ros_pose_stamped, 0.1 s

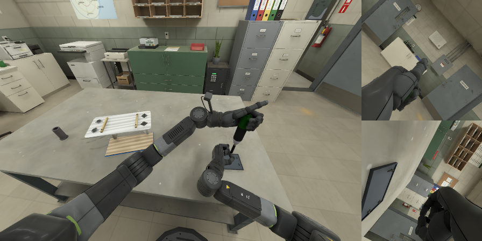R 464 -185 883, 42 -88 -21, 90 43 0, 0, tips 18 40 106, 19 53 106, 7 44 69, -10 42 61, -21 40 56. L 418 -222 1105, -71 -70 5, -70 70 -12, 0, tips 65 -95 80, 21 -40 75, 5 -39 76, -11 -35 75, -29 -44 76. Base. Head 7 38. Camera 104 10 1377, 75 10 -65, 13 -99 -1
right_pose: {position: {x: 0.4645, y: -0.1850, z: 0.8830}, orientation: {x: 0.417, y: 0.656, z: -0.337, w: 0.531}}
right_gripper: {position: 0.0000}
right_thumb: {thumb_x: 0.0175, thumb_y: 0.0404, thumb_z: 0.1061}
right_index: {index_x: 0.0191, index_y: 0.0531, index_z: 0.1063}
right_middle: {middle_x: 0.0067, middle_y: 0.0436, middle_z: 0.0688}
right_ring: {ring_x: -0.0103, ring_y: 0.0416, ring_z: 0.0609}
right_little: {little_x: -0.0211, little_y: 0.0400, little_z: 0.0556}
left_pose: {position: {x: 0.4175, y: -0.2216, z: 1.1055}, orientation: {x: 0.222, y: -0.652, z: 0.314, w: 0.654}}
left_gripper: {position: 0.0000}
left_thumb: {thumb_x: 0.0649, thumb_y: -0.0953, thumb_z: 0.0797}
left_index: {index_x: 0.0214, index_y: -0.0401, index_z: 0.0752}
left_middle: {middle_x: 0.0047, middle_y: -0.0387, middle_z: 0.0762}
left_ring: {ring_x: -0.0108, ring_y: -0.0355, ring_z: 0.0748}
left_little: {little_x: -0.0285, little_y: -0.0438, little_z: 0.0761}
base: {forward: 0.0000, left: 0.0000, turn_left: 0.000}
head: {pan: 0.129, tilt: 0.659}

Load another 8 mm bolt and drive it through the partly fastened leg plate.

right_pose: {position: {x: 0.4645, y: -0.1851, z: 0.8834}, orientation: {x: 0.417, y: 0.656, z: -0.337, w: 0.531}}
right_thumb: {thumb_x: 0.0178, thumb_y: 0.0411, thumb_z: 0.1056}
right_index: {index_x: 0.0190, index_y: 0.0526, index_z: 0.1061}
right_middle: {middle_x: 0.0066, middle_y: 0.0438, middle_z: 0.0683}
right_ring: {ring_x: -0.0104, ring_y: 0.0416, ring_z: 0.0607}
right_little: {little_x: -0.0207, little_y: 0.0400, little_z: 0.0559}
left_pose: {position: {x: 0.4149, y: -0.2205, z: 1.1063}, orientation: {x: 0.206, y: -0.662, z: 0.292, w: 0.659}}
left_gripper: {position: 0.0005}
left_thumb: {thumb_x: 0.0640, thumb_y: -0.0957, thumb_z: 0.0798}
left_index: {index_x: 0.0214, index_y: -0.0401, index_z: 0.0702}
left_middle: {middle_x: 0.0047, middle_y: -0.0406, middle_z: 0.0713}
left_ring: {ring_x: -0.0110, ring_y: -0.0365, ring_z: 0.0711}
left_little: {little_x: -0.0286, little_y: -0.0433, little_z: 0.0741}
